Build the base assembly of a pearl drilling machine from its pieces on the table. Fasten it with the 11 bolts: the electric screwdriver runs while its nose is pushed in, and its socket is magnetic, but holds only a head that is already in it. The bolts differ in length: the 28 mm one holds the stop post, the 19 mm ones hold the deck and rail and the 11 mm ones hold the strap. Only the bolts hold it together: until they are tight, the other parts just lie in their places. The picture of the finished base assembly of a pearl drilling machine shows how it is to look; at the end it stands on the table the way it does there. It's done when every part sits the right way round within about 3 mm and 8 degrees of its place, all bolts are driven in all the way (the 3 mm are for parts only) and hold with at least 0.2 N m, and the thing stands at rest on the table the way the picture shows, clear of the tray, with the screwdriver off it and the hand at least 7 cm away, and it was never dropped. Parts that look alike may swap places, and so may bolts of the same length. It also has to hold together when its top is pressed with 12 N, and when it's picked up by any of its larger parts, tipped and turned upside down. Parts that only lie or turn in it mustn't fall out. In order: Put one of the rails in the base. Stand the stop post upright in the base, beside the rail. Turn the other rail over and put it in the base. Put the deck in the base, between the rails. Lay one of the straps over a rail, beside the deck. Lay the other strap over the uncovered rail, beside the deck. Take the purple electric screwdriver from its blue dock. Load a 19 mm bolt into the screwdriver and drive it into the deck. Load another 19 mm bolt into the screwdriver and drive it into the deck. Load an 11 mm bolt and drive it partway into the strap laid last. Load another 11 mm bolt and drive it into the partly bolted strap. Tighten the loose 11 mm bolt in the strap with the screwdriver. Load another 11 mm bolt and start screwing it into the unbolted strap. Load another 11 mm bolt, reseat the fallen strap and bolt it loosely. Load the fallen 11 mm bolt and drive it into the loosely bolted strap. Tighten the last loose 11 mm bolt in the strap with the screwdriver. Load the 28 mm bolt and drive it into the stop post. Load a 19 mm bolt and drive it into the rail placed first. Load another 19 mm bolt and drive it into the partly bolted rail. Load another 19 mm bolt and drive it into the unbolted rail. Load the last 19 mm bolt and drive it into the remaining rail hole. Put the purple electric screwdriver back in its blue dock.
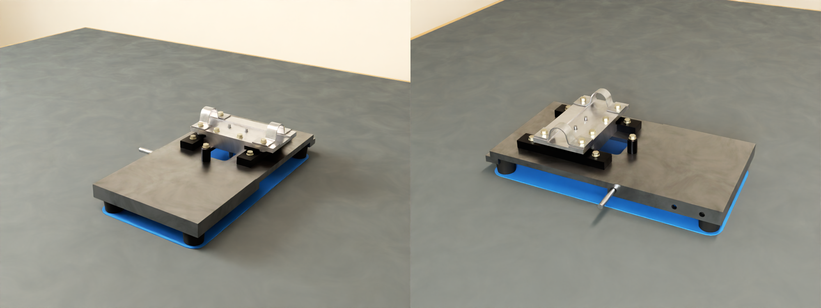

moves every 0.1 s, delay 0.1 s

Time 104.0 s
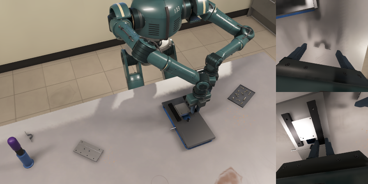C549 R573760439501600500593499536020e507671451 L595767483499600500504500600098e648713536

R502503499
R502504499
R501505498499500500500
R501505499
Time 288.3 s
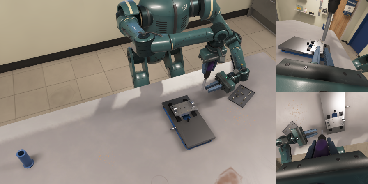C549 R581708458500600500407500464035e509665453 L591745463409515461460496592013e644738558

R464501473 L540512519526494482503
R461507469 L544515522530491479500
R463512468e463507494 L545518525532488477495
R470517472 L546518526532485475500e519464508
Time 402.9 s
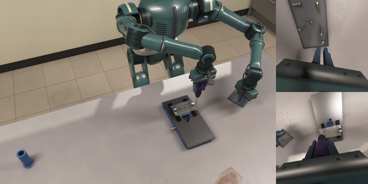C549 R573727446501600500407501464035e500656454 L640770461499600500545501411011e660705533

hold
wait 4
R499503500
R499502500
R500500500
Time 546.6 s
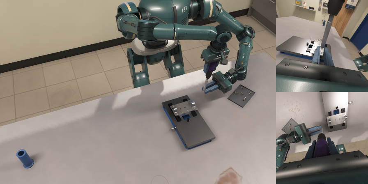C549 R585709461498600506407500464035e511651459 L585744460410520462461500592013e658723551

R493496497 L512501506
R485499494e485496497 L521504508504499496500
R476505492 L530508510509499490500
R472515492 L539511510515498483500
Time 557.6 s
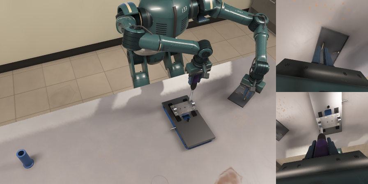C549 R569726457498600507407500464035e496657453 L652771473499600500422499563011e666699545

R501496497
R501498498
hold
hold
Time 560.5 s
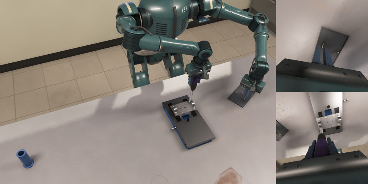C549 R569727457498600507407500464035e496658453 L652771473499600500422499563011e666699545

R500500500
hold
hold
hold
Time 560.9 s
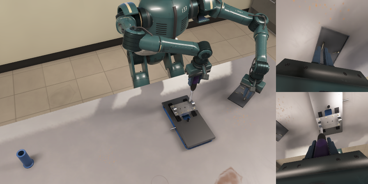C549 R569727457498600507407500464035e497658453 L652771473499600500422499563011e666699545

hold
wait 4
R500500501
R500501501
hold
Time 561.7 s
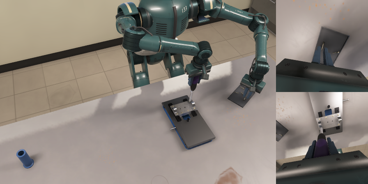C549 R569728458498600507407500464035e497658453 L652771473499600500422499563011e666699545

R500501500
R500500500
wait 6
R499501500
R499503500
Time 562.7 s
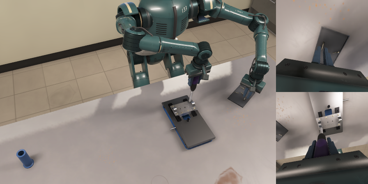C549 R569728458498600507407500464035e497658453 L652771473499600500422499563011e666699545

R498506500
R498507501
R498505501
hold
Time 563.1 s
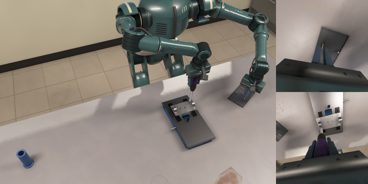C549 R568729458499600506407501464035e496658452 L652771473499600500422499563011e666699545

R498505501
hold
R498505500
hold
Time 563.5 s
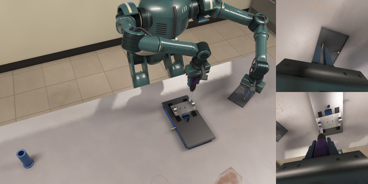C549 R568729458499600506407501464035e496658452 L652771473499600500422499563011e666699545

hold
hold
hold
R499505501e499520494
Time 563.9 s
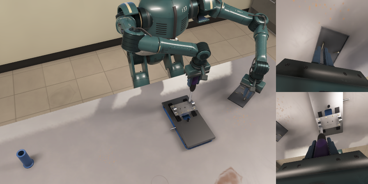C549 R568729458499600506407501464035e496659452 L652771473499600500422499563011e666699545

R499506501
hold
hold
hold
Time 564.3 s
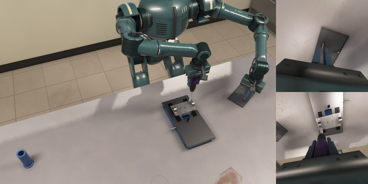C549 R568730458499600506407501464035e495663451 L652771473499600500422499563011e666699545

R498506500
hold
hold
hold
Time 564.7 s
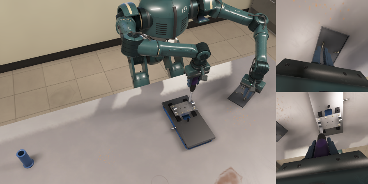C549 R568730458499600506407501464035e495663451 L652771473499600500422499563011e666699545

R499506501
hold
hold
hold
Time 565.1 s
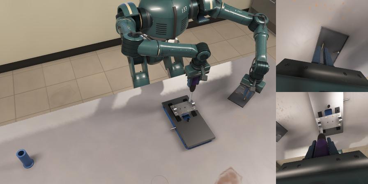C549 R568730458499600506407501464035e495663451 L652771473499600500422499563011e666699545

R499506500
hold
hold
R498506501
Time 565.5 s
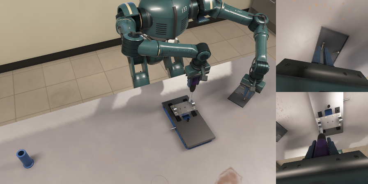C549 R568730458499600506407501464035e495664451 L652771473499600500422499563011e666699545

hold
hold
R499506500
hold
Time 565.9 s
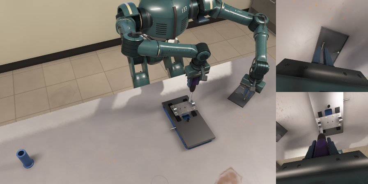C549 R568730458499600506407501464035e495664451 L652771473499600500422499563011e666699545

hold
R498506501
hold
hold
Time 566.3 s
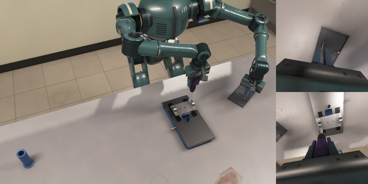C549 R568730458499600506407501464035e495664451 L652771473499600500422499563011e666699545

hold
hold
hold
hold
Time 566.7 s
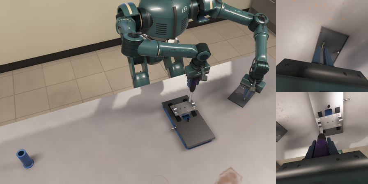C549 R568730458499600506407501464035e495664451 L652771473499600500422499563011e666699545

hold
hold
hold
hold
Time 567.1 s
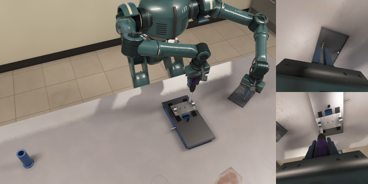C549 R568730458499600506407501464035e495664451 L652771473499600500422499563011e666699545

hold
hold
hold
hold
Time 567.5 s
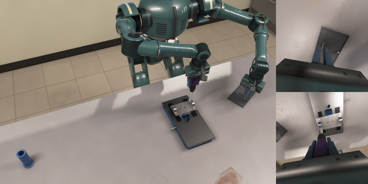C549 R568730458499600506407501464035e495664451 L652771473499600500422499563011e666699545

hold
hold
hold
hold
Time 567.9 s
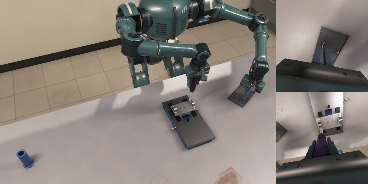C549 R568730458499600506407501464035e495664451 L652771473499600500422499563011e666699545

hold
hold
hold
hold
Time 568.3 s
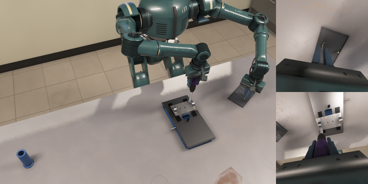C549 R568730458499600506407501464035e495664451 L652771473499600500422499563011e666699545

hold
hold
hold
hold
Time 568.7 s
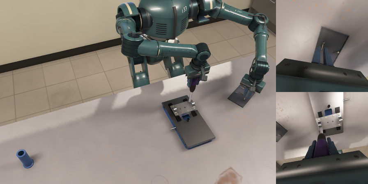C549 R568730458499600506407501464035e495664451 L652771473499600500422499563011e666699545

hold
hold
hold
hold
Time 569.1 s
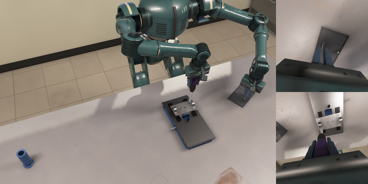C549 R568730458499600506407501464035e495664451 L652771473499600500422499563011e666699545

L500501499
L498502498
L497503497
L497504497
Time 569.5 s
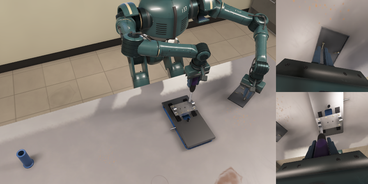C549 R568730458499600506407501464035e495664451 L651771473499600500422499563011e665699544

L499505498
L500506500
L500506500
L500505500
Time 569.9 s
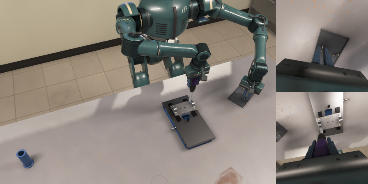C549 R568730458499600506407501464035e495664451 L651773472499600500422499563011e665700543

L500505500
L500505500
L500505500
L500504500
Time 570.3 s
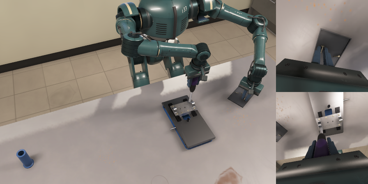C549 R568730458499600506407501464035e495664451 L651776472499600500422499563011e665701543

R499507500 L500500500
hold
hold
hold
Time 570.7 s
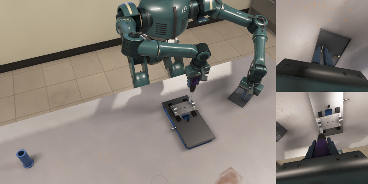C549 R568730458499600506407501464035e495664451 L651776472500600500422499563011e665701543

hold
hold
L500500499500500500489
hold
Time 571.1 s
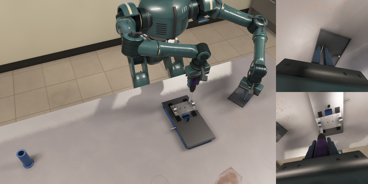C549 R568730458499600506407501464035e495664451 L651776472499600500422499563011e665701543

hold
hold
hold
hold
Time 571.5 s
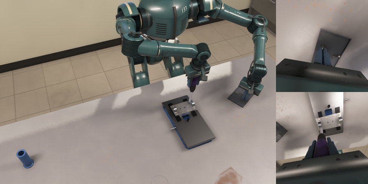C549 R568730458499600506407501464035e495664451 L651775472499600500422499563003e665701543

hold
L500501500
hold
hold
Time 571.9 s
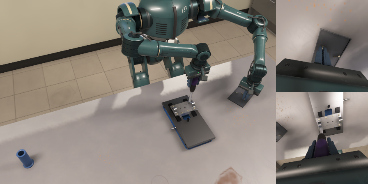C549 R568730458499600506407501464035e495664451 L651776472499600500422500563003e665701543

hold
hold
hold
hold
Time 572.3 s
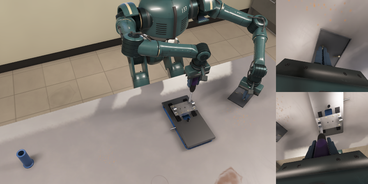C549 R568730458499600506407501464035e495664451 L651776472499600500422500563003e665701543

hold
hold
hold
hold
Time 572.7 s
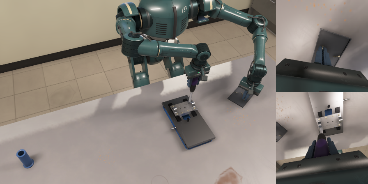C549 R568730458499600506407501464035e495664451 L651776472499600500422500563003e665701543

hold
hold
hold
hold
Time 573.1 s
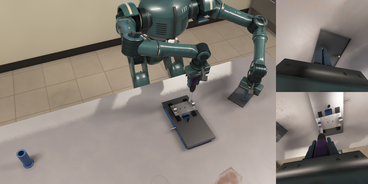C549 R568730458499600506407501464035e495664451 L651776472499600500422499563003e665701543

hold
hold
hold
hold
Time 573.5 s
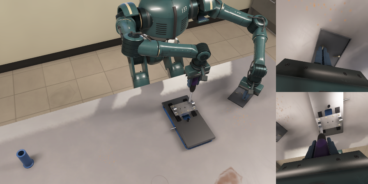C549 R568730458499600506407501464035e495664451 L651776472499600500422499563003e665701543

hold
hold
hold
hold
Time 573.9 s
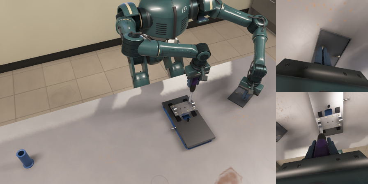C549 R568730458499600506407501464035e495664451 L651776472499600500422499563003e665701543

hold
hold
hold
hold
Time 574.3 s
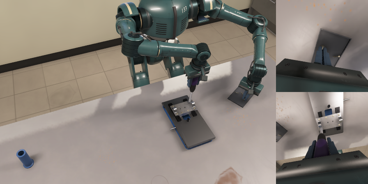C549 R568730458499600506407501464035e495664451 L651776472499600500422499563003e665701543

hold
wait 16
R498506500
R499500500
R499491499
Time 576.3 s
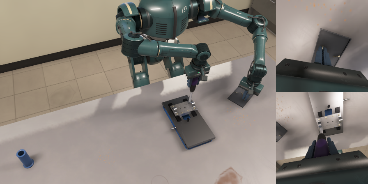C549 R568730458499600506407501464035e495664451 L651776472499600500422499563003e665701543

R500480498
R501469496
R506463489
R510464480
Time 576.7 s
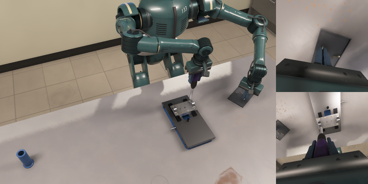C549 R569721456498600507407500464035e495661452 L651776472499600500422499563003e665701543

R511484474
R510511474
R507524481
R504523491
